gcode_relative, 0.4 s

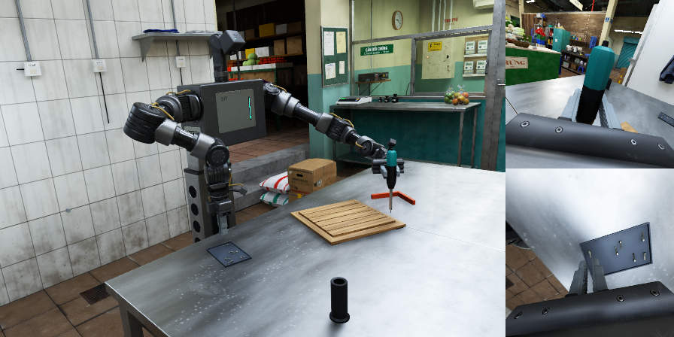R 405 -344 61, 0 2 -100, 95 -31 -1, 10. L 765 147 201, 57 -82 -1, -82 -57 0, 32. Base. Camera 1369 -1083 588, -71 66 -25, 69 72 -7

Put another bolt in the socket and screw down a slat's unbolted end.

T1 G91 G1 X0.6 Y-1.6 Z-13.1 A-0.4 B0.0 C-0.1 S9.9
T2 G91 G1 X1.3 Y1.1 Z-9.8 A0.0 B0.0 C0.0 S0.4
